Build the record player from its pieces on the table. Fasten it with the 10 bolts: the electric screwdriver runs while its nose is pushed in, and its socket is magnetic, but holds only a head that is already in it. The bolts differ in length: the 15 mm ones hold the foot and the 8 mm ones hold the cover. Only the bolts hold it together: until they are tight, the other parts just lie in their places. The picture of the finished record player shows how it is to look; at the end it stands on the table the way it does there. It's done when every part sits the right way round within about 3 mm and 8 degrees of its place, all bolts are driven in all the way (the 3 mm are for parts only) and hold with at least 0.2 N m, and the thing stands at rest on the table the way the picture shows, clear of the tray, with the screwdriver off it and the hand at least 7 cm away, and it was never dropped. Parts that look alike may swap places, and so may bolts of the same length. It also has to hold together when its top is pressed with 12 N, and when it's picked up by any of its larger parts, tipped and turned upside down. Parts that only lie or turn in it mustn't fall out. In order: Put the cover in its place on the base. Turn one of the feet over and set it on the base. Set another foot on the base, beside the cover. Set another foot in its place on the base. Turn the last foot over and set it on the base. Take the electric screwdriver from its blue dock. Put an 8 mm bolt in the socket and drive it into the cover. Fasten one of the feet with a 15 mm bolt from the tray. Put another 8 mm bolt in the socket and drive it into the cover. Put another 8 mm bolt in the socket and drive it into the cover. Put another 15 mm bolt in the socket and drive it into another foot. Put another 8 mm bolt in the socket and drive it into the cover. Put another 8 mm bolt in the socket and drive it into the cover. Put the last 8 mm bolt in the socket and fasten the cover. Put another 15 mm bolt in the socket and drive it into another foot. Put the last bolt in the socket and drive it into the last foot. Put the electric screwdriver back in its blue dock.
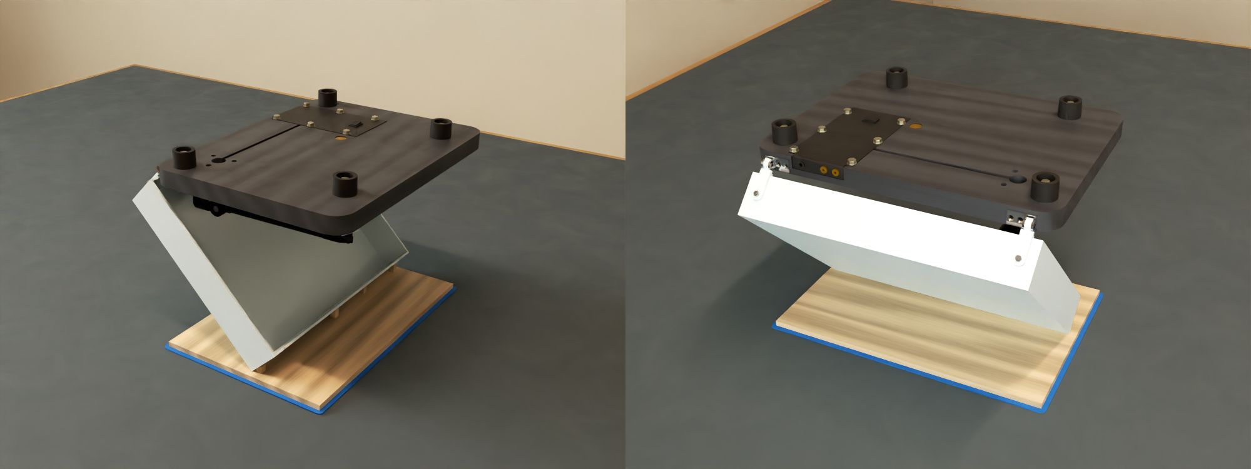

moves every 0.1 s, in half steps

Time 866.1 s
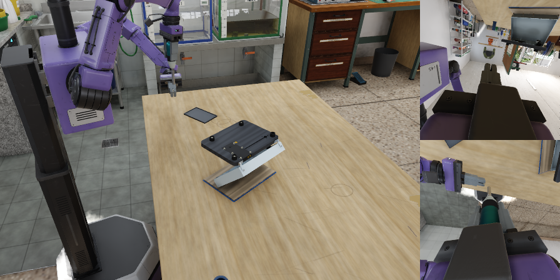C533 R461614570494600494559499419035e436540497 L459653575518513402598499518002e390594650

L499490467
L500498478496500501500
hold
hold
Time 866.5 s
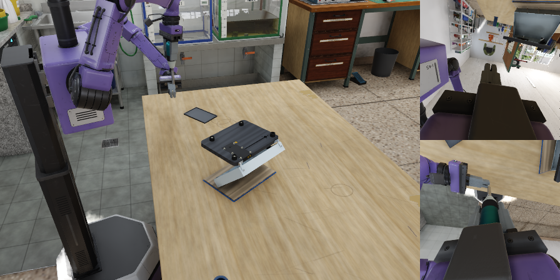C533 R461614570493600494559499419035e436541497 L459653571518510402598500518002e391595650

hold
L500500500
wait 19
R497506499
R496514498
R493524497
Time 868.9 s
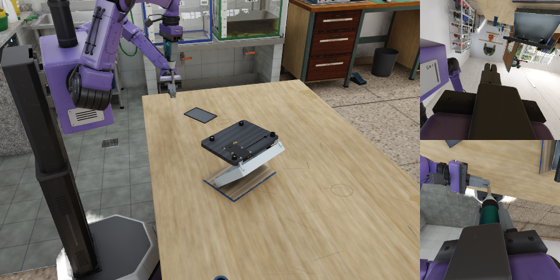C533 R461615570493600494559499419035e436541497 L459653571518510402598500518002e391596650

R493528497
R496522498
hold
hold
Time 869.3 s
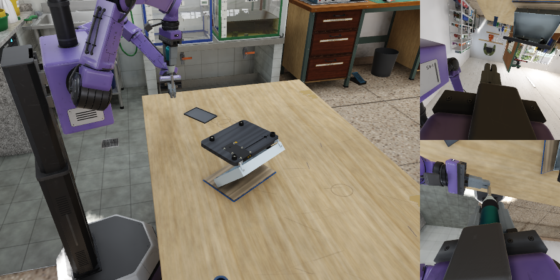C533 R460619570493600494559499419035e436541497 L459653571518510402598500518002e391596650

hold
L500498500
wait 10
R500502500
R501508502
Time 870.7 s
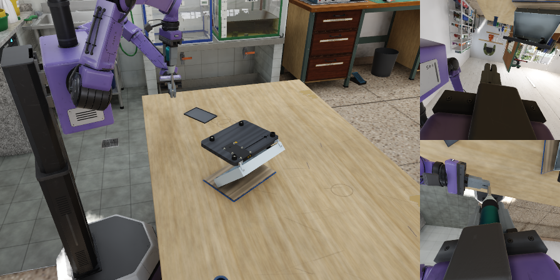C533 R460619570493600494559499419035e436541497 L459652571518510402598500518002e391595650

R501510502
R499510503
R498506501
R497504499
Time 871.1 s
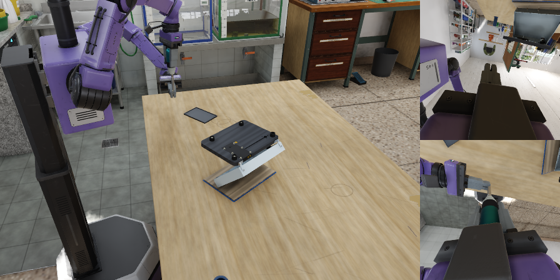C533 R460621570493600494559499419035e437541498 L460652571518510402598500518002e391595650

R499504498
R499504498
R500504500
R500504500
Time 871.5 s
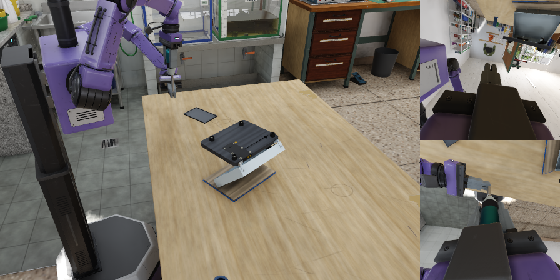C533 R460621570493600494559499419035e437541498 L459653571518510402598500518002e391595650

R500498500
hold
R499496498
hold
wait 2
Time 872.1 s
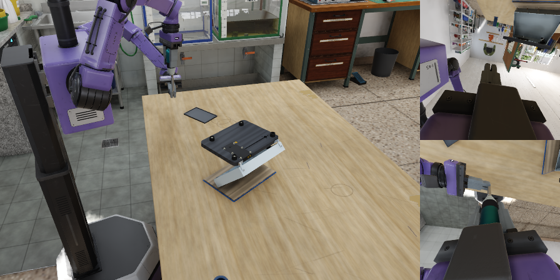C533 R460621570493600494559499419035e437541498 L460652571518510402598500518002e391595650

hold
R498500501
R497500502
R495502503
R494502502
R493502500
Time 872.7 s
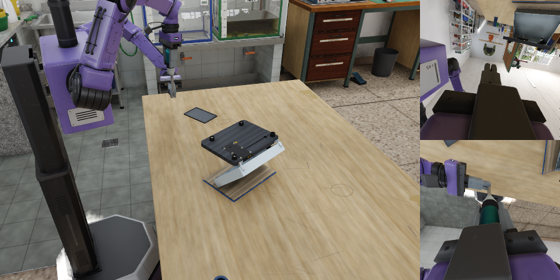C533 R460621571494600494559499419035e437541499 L459653571518510402598500518002e391595650

R493500497
R495500493
R500500493
R504500495
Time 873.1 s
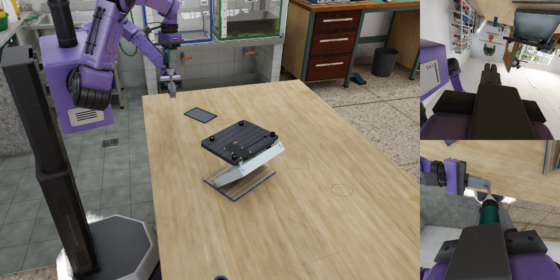C533 R459621570493600494559499419035e436541498 L459653571518510402598500518002e391595650

R506500498
R506500501
R503500505
R499500506
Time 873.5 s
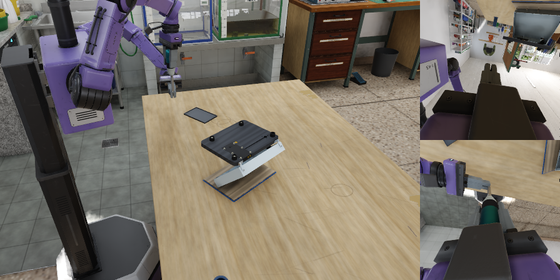C533 R460621570493600494559499419035e437541498 L460653571518510402598500518002e391595650

R495500503
hold
R496500498
hold
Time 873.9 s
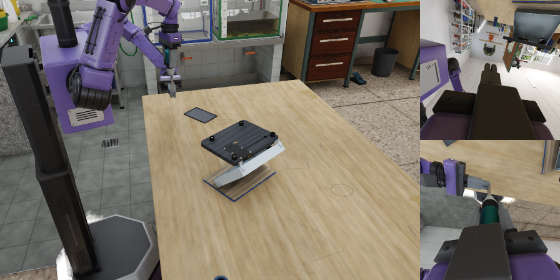C533 R460621570494600493559498419035e436541499 L459653571518510402598500518002e391595650

hold
R499500498501508502500
R498500501501524502500
R498502501501538502500e504500495
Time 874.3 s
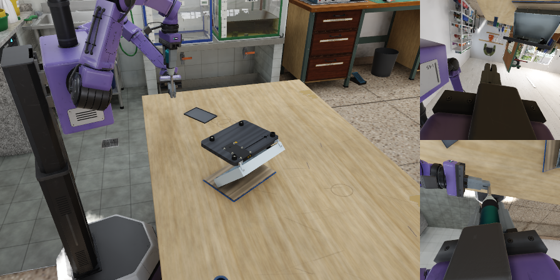C533 R460621570493600494554499416035e436541498 L459653571518510402598500518002e391595650

R498502501500550500500e504500495
R498502501501554502500
R500502500501554502500e504498492
R500502500501548502500e507500493
